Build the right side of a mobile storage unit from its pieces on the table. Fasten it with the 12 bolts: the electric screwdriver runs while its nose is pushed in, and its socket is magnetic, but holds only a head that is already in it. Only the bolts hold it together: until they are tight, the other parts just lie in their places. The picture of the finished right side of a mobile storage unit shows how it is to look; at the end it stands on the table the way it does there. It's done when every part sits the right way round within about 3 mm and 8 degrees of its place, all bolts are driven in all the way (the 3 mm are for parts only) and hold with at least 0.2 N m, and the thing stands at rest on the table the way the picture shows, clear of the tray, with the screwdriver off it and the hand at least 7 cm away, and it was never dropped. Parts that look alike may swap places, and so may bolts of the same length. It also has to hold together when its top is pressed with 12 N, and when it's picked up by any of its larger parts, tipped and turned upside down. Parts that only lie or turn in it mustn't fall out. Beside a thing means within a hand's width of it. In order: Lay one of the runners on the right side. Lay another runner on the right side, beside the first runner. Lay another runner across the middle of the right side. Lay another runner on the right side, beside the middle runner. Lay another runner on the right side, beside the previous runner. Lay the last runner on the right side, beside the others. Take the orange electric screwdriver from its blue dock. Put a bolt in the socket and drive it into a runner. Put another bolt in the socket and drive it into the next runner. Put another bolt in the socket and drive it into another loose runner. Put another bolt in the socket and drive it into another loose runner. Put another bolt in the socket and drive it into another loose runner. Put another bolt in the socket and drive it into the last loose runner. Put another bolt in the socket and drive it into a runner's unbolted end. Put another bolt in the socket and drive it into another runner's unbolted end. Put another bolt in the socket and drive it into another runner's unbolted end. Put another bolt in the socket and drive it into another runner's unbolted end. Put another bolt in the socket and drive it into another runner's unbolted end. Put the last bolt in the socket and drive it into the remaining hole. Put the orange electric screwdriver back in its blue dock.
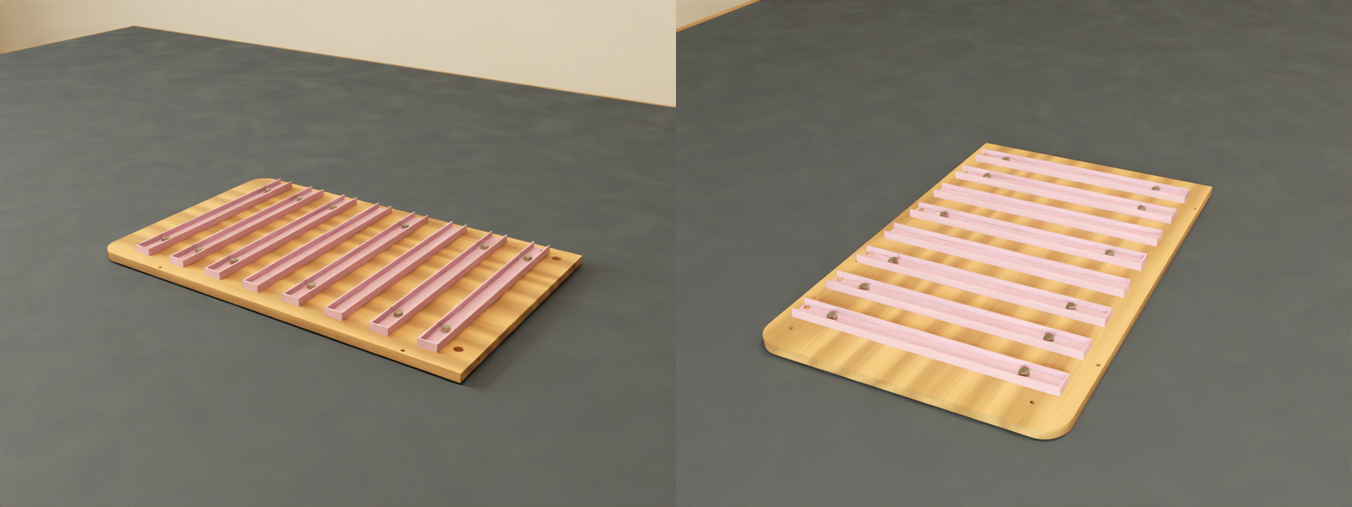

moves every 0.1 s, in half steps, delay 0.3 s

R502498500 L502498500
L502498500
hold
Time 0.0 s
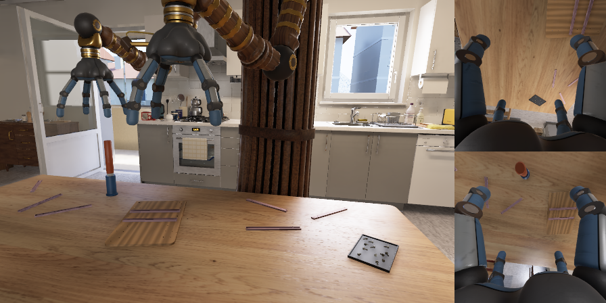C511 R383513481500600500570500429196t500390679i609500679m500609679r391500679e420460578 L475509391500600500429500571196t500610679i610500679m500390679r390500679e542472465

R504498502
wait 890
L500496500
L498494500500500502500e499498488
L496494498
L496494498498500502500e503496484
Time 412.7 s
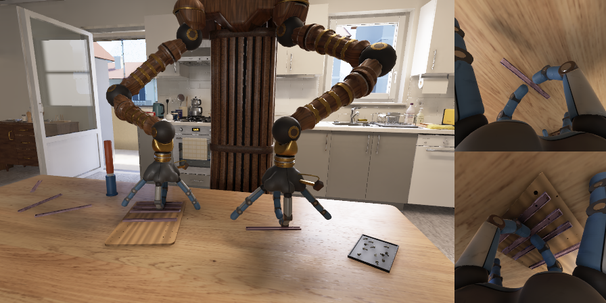C511 R439600475494600499505499400007t500486662i635501666m501513662r365500667e377499550 L540596438500600500503500400020t500520663i646500658m500480663r354500658e622470474

Ri500499500r496500497 L497518506t500496500m500504500
R502504502r499500499 Lt500495500m500505500
R502504500 Lt500495500m500505500
Ri500499500r501500500 Lt500495500m500506499
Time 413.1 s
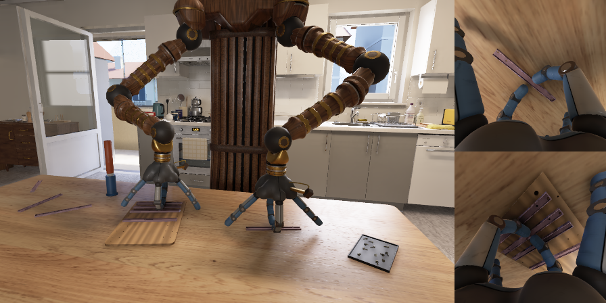C511 R439600475494600499505499400007t500487662i636501665m500513662r363500665e377499550 L538602440500600500503500400019t500519663i646500658m500481663r354500658e619475475

R500504504r500500499 Lt500495500m500506499
Rr499500500 Lt500495500m500505500
Lt500499499m500502499
Lt500498498i498500502m500504497r504500503
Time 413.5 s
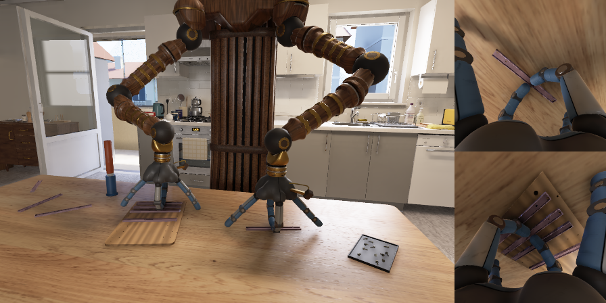C511 R439600475494600499505499400007t500487662i636501665m500513662r364500665e377499550 L538602440500600500503500400007t500513663i646500658m500487663r354500658e619475475

Rr498500499 Lt500497498i496500503r506500505
Rr497500497 Li496500503r506500505
Li497500502r505500504
Li495500504
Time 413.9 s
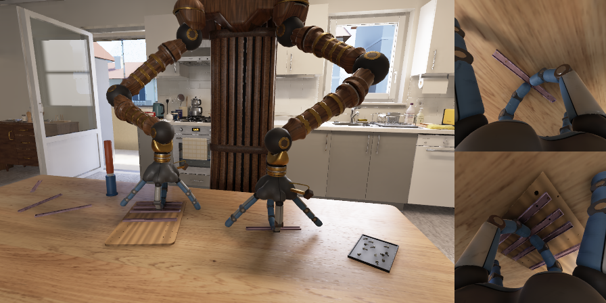C511 R439600475494600499505499400007t500487662i637501665m500513662r362500665e377499550 L538602440500600500503500400006t500512663i644500659m500487664r357500660e619475475

Lm500505498r503500502
hold
hold
hold
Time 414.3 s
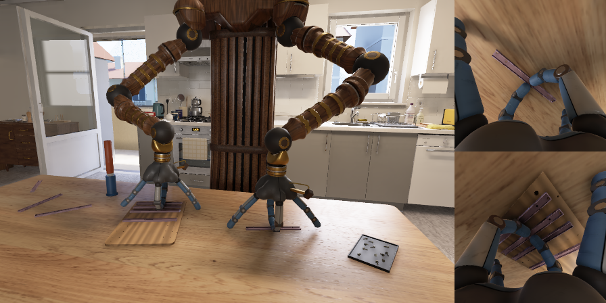C511 R439600475494600498505499400007t500487662i637501665m500513662r365500667e377499550 L538601440500600500503500400006t500512664i638500664m500487664r363500664e619475475

hold
hold
hold
hold
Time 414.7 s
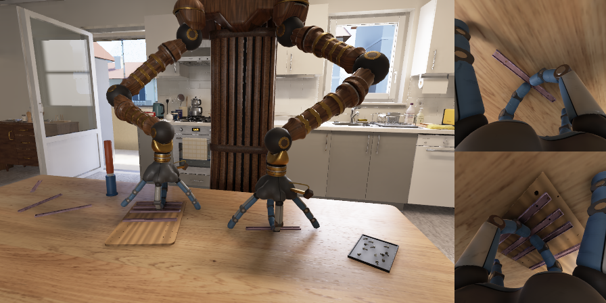C511 R439600475494600498506499400007t500487662i637501665m500513662r365500667e377499550 L538601440500600500503500400005t500512664i637500665m500487664r363500665e619475475

hold
hold
hold
hold
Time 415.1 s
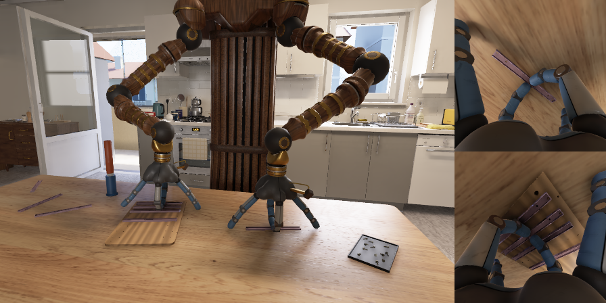C511 R439600475494600498506499400007t500487662i637501665m500513662r365500667e377499550 L538601440500600500503500400005t500512664i637500665m500487664r363500665e619475475

hold
hold
hold
hold
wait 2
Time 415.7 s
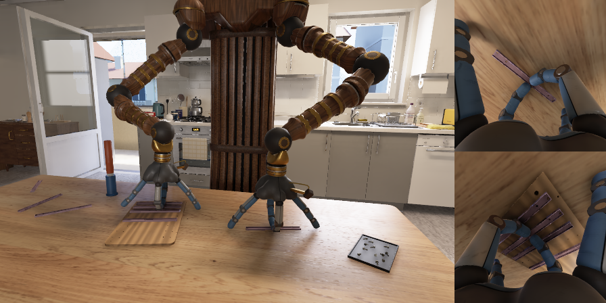C511 R439600475494600498506499400007t500487662i637501665m500513662r365500667e377499550 L538601440500600500503500400006t500512664i637500665m500487664r363500665e619475475

hold
hold
hold
hold
hold
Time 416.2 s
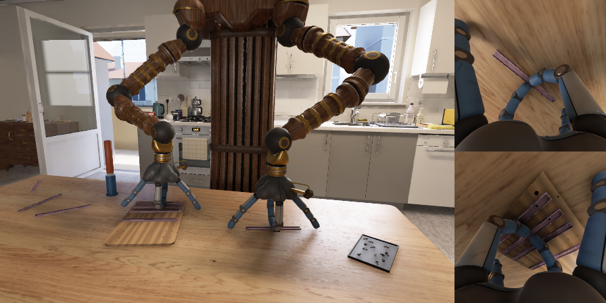C511 R439600475494600498506499400007t500487662i637501665m500513662r365500667e377499550 L538601440500600500503500400006t500512664i637500665m500487664r363500665e619474475

hold
hold
hold
hold
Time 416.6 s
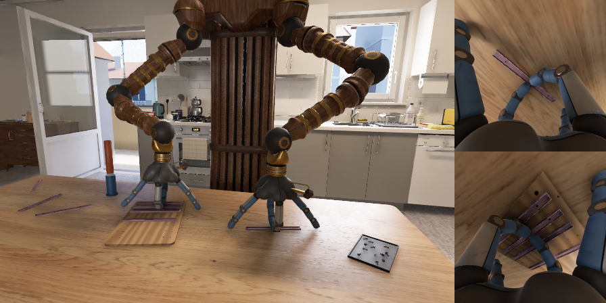C511 R439601475494600499506499400007t500487662i637501665m500513662r365500667e377499550 L538601440500600500503500400005t500512664i637500665m500487664r363500665e619475475

hold
hold
hold
hold
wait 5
